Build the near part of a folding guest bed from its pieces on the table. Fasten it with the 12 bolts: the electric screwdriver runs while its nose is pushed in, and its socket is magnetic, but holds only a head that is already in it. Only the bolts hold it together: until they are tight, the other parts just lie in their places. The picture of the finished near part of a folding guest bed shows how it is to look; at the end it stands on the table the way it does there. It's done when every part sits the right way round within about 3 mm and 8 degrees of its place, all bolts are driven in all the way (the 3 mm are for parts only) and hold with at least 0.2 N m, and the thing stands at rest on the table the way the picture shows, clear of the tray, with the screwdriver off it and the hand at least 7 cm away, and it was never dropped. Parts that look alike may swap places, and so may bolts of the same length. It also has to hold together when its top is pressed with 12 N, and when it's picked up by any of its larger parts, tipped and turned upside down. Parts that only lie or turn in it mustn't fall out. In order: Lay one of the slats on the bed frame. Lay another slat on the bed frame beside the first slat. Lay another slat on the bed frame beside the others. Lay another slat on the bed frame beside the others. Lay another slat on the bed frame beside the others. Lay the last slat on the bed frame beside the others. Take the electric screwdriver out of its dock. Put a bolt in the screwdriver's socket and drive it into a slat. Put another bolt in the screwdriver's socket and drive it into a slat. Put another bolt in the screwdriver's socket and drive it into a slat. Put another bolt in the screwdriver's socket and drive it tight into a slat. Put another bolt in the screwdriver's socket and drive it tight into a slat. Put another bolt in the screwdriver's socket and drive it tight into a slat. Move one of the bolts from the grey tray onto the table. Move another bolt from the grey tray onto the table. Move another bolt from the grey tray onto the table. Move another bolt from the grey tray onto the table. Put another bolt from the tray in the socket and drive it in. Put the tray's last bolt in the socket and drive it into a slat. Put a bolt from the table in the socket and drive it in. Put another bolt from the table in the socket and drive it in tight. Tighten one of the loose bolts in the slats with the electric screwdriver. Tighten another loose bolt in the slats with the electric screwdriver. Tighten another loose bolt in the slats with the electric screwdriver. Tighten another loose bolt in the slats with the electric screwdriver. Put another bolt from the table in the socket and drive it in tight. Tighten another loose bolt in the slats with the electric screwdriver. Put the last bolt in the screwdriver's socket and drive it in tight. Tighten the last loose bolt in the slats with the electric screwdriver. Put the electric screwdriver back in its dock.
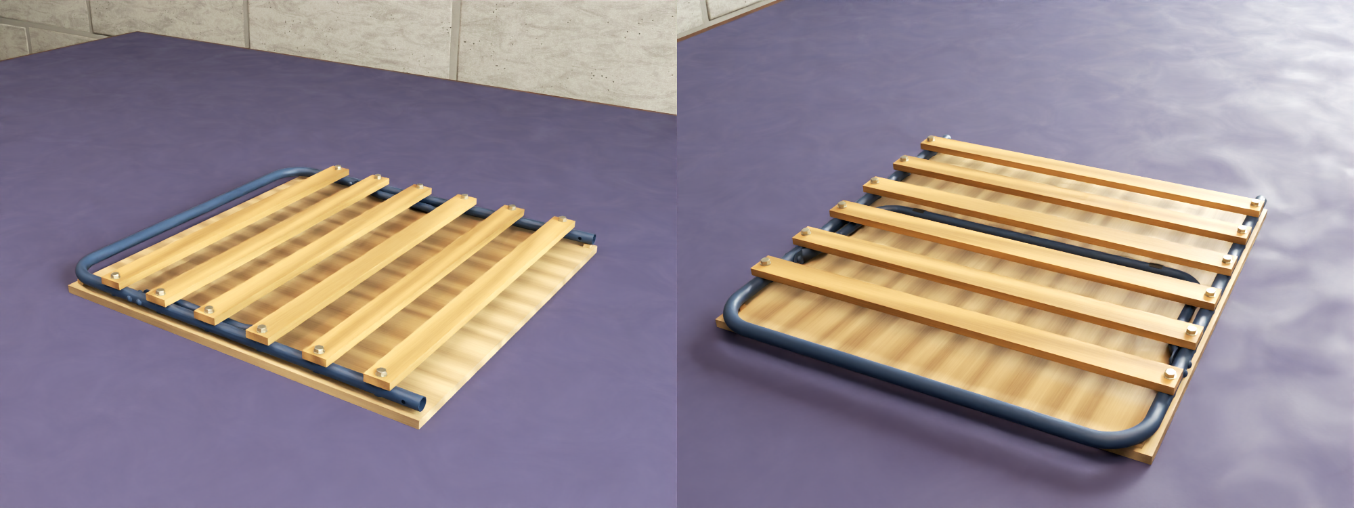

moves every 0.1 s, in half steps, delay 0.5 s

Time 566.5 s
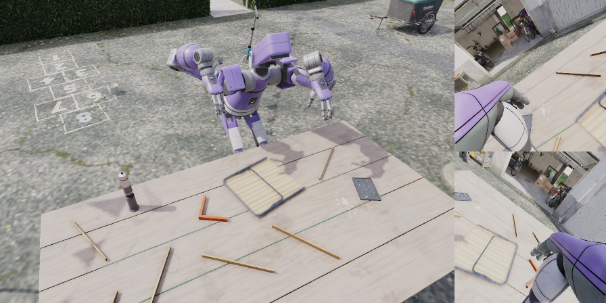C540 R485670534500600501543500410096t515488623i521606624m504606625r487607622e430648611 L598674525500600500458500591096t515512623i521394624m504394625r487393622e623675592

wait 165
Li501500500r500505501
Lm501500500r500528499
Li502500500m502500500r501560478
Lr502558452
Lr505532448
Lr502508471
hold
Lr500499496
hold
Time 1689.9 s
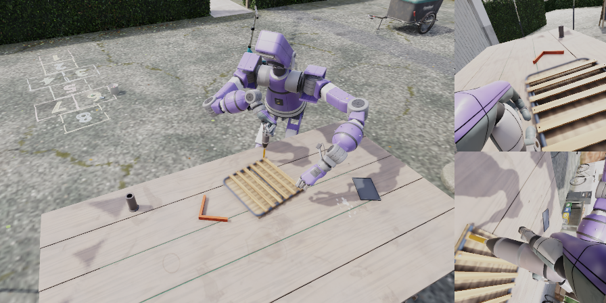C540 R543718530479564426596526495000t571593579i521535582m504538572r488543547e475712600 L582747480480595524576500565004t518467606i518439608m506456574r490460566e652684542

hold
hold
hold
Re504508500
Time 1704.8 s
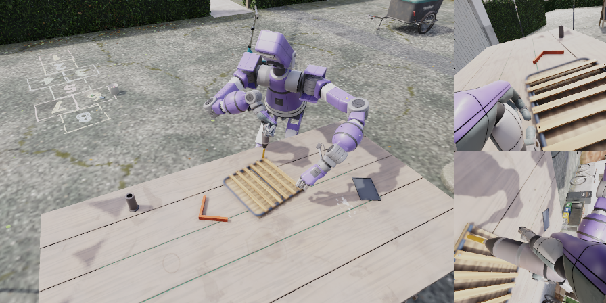C540 R543718530479564426596526495000t571593579i521535582m505537572r488543547e476713599 L582746480480595524576500565004t518467606i518439608m506456574r490460566e652683542

hold
hold
hold
hold
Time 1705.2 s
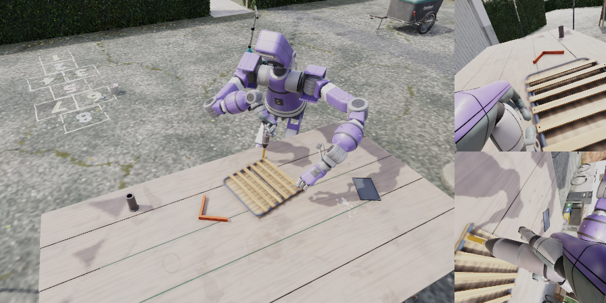C540 R543718531479564426596527495000t571593579i521535582m505537572r488543547e476713600 L582746480480595524576500565004t518467606i518439608m506456574r490460566e652683542

hold
hold
hold
hold
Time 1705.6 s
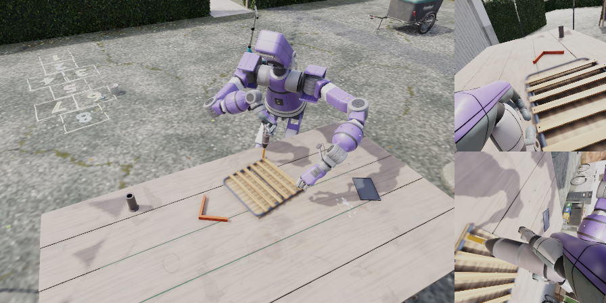C540 R543718531479564426596527495000t571593579i521535582m505537572r488543547e476713600 L582746480480595524576500565004t518467606i518439608m506456574r490460566e652683542

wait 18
R500504500
R500506500
R499506498
R499508498
R499510498
hold
Rm501501493
R500506500
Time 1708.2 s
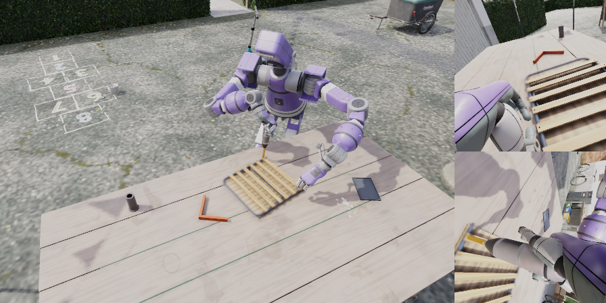C540 R543719531479564426596526495000t571593579i521535582m504537572r488543547e476713600 L582746480479595524576500565004t518467606i518439608m506456574r490460566e652683542

hold
hold
hold
hold
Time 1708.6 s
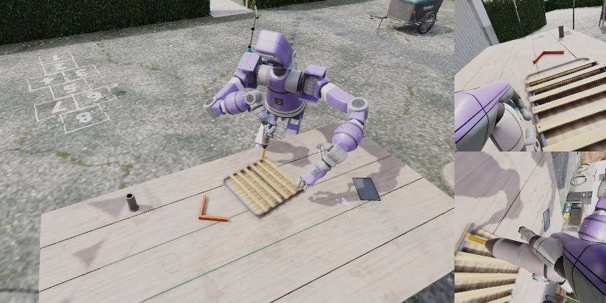C540 R543719530479564426596526495000t571593579i521535582m504537572r488543547e476714600 L582746480479595524576500565004t518467606i518439608m506456574r490460566e652683542

hold
hold
hold
hold
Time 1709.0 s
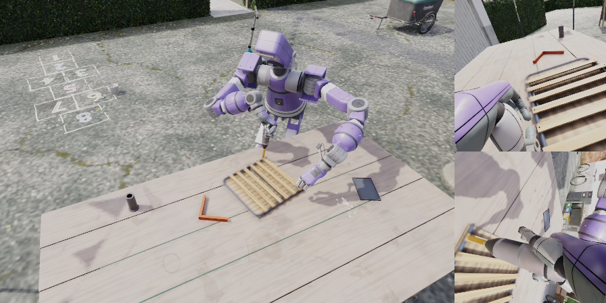C540 R543719530479564426596526495000t571593579i521535582m504537572r488543547e476714600 L582746480479595524576500565004t518467606i518439608m506456574r490460566e652683542

hold
hold
hold
hold
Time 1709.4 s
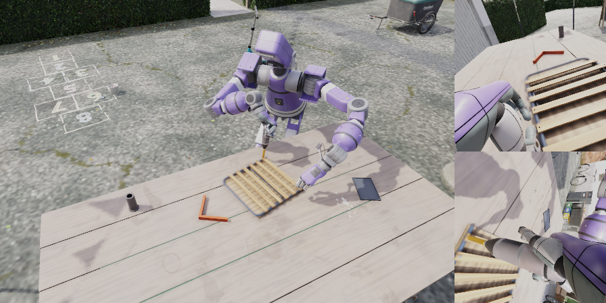C540 R543719530479564426596526495000t571593579i521535582m504537572r488543547e476714600 L582746480479595524576500565004t518467606i518439608m506456574r490460566e652683542

hold
hold
hold
hold
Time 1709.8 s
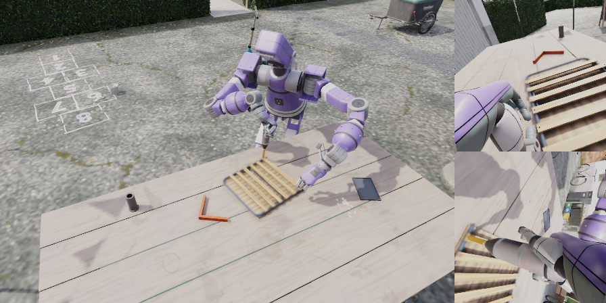C540 R543719530479564426596526495000t571593579i521535582m504537572r488543547e476714600 L582746480479595524576500565004t518467606i518439608m506456574r490460566e652683542

hold
hold
R500502500
R496500497502500499500
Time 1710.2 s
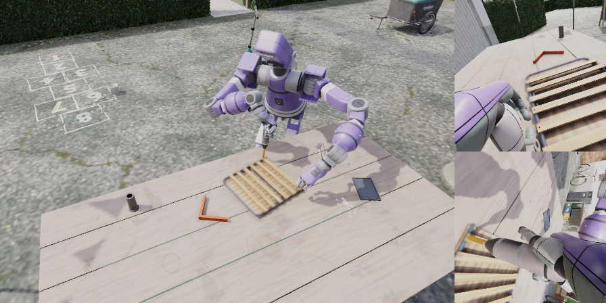C540 R543719530479564426596526495000t571593579i521535582m504537572r488543547e476714600 L582746480479595524576500565004t518467606i518439608m506456574r490460566e652683542

R490500487508500494500
R480504476514500487500
R473512466522500481500
R466516461526500476500
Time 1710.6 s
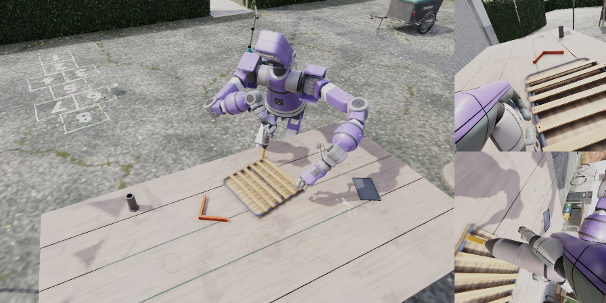C540 R543720530479564426596526495000t571593579i521535582m504537572r488543547e476714600 L582746480479595524576500565004t518467606i518439608m506456574r490460566e652683542

R466518461528500476500
R469520464527500478500
R475516470522500481500
R484506481514500487500
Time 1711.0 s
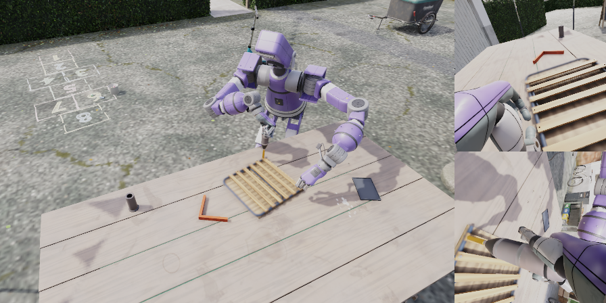C540 R541720527483571431598520497000t571593579i521535582m505537572r488543547e476713600 L582746480479595524576500565004t518467606i518439608m506456574r490460566e652683542

R496486497503502496500
R510466513491502509500
R525448530478500519500
R537438545471500527500
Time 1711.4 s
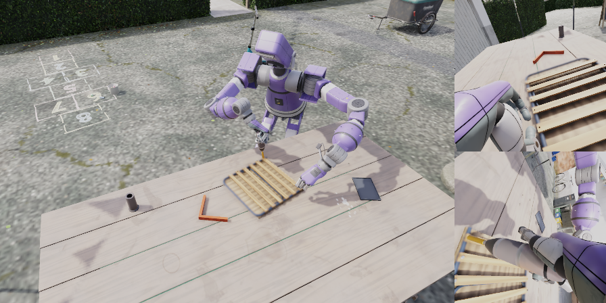C540 R535725520497585447600504500000t571593579i521535582m505537572r488543547e478714598 L582746480480595524576500565004t518467606i518439608m506456574r490460566e652683542

R541442549467500529500
R538456546470500525500
R527474534478500519500
R518484520488500512500
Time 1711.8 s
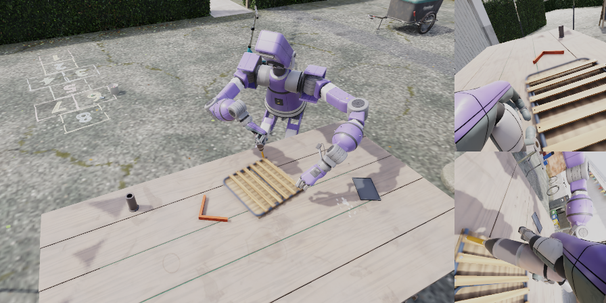C540 R535722520496584446600504499000t571593579i521535582m505537572r488543547e477712598 L582746480479595524576500565004t518467606i518439608m506456574r490460566e652683542

hold
R504496503
hold
hold
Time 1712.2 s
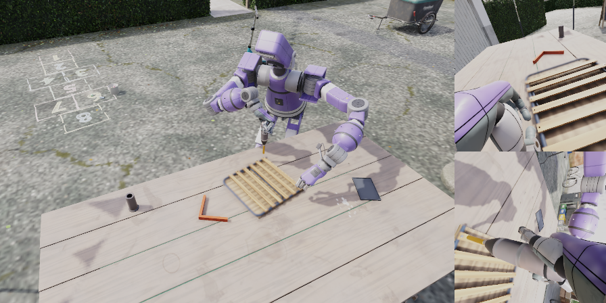C540 R542710529481567428597523496000t571593579i521535582m505537572r488543547e476707597 L582746480479595524576500565004t518467606i518439608m506456574r490460566e652683542

hold
R500498500500500500500
hold
hold
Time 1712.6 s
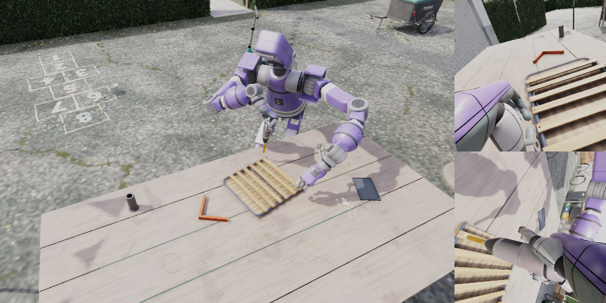C540 R543709530479564426596526495000t571593579i521535582m505537572r488543547e476706596 L582746480480595524576500565004t518467606i518439608m506456574r490460566e652683542

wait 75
B501498503
B504494511
B508488523
B512482535
B516477545
B519473554
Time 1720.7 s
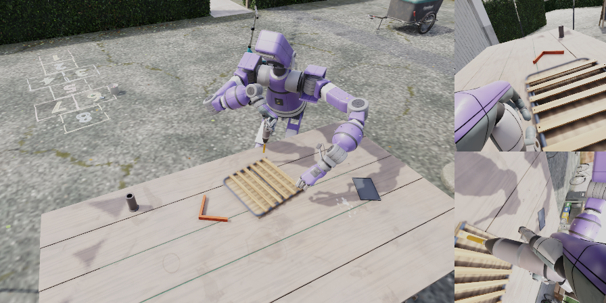C540 R543709530478564426596527495000t571593579i521535582m505537572r488543547e476707596 L582746480479595524576500565004t518467606i518439608m506456574r490460566e652683542

B522469562
B524467566
B525466568
B525465570
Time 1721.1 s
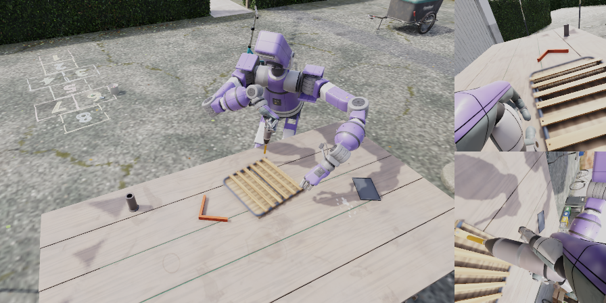C540 R546709527484564425596527502000t571593579i521535582m505537572r488543547e473706586 L588746479478595522571500570004t518467606i518439608m506456574r490460566e654683548

B525466569
B524467568
B522469562
B519473554
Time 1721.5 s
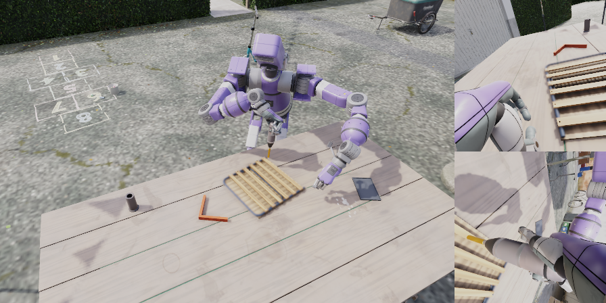C540 R553709519498564423594527520000t571593579i521535582m505537572r488543547e471706562 L603746480474595517557500582004t518467606i518439608m506456574r490460566e655683560

B517476547
B513482536
B509487526
B504493514
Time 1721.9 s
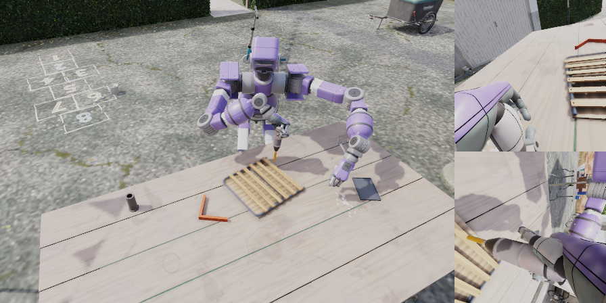C540 R563709512514564424588527538000t571593579i521535582m505537572r488543547e474706539 L620746484471595512539500592004t518467606i518439608m506456574r490460566e655683572

B501497506
B500496507
B499490515
B499484525
